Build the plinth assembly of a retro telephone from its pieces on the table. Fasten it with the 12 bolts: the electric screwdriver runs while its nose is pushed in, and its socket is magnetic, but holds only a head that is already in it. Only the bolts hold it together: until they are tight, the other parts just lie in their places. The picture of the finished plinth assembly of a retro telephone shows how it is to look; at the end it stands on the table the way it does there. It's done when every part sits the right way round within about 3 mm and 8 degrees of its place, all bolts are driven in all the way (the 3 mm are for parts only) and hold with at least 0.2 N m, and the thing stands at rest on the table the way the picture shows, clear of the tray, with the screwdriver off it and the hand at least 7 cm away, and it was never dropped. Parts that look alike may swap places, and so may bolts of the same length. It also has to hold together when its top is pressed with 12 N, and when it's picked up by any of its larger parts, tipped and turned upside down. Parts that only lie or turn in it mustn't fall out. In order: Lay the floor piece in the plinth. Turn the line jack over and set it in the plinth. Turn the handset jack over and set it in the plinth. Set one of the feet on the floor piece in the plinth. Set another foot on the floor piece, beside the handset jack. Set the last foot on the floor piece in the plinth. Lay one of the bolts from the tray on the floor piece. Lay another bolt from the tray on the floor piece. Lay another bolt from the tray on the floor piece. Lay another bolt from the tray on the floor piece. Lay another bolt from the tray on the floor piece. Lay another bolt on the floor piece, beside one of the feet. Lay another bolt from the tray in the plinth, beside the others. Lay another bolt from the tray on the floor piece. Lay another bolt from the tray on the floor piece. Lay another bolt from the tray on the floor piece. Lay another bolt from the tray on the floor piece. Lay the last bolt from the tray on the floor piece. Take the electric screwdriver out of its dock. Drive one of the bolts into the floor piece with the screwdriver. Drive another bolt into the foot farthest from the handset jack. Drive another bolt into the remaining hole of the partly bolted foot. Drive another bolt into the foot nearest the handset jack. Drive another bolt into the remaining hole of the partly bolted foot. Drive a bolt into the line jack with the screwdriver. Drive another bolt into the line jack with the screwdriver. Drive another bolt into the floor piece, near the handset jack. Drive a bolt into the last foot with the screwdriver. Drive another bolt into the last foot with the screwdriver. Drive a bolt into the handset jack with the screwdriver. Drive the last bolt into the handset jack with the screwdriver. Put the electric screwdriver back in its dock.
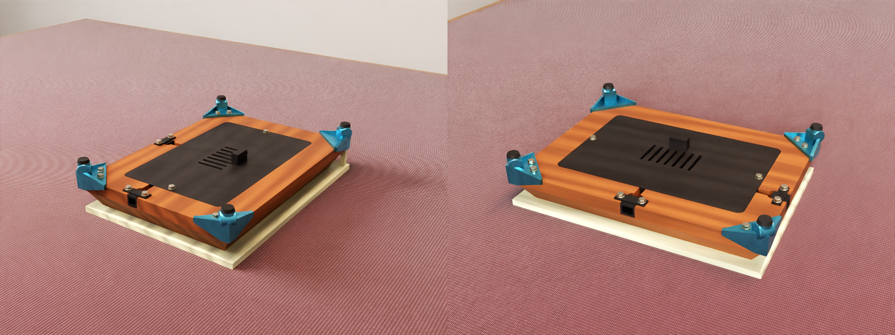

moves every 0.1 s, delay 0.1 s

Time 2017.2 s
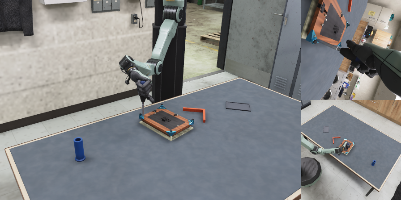C525 R490653589485538409599506486000t581614594i528540587m507536571r484537560e508654713

R500502500
R500502500
R499503500
R499504500
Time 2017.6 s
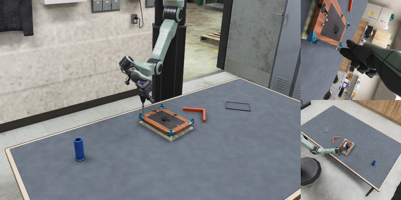C525 R490654589485538409599505486000t581614594i528540587m507536571r484537560e508654713

R500505500
R500505500
hold
hold
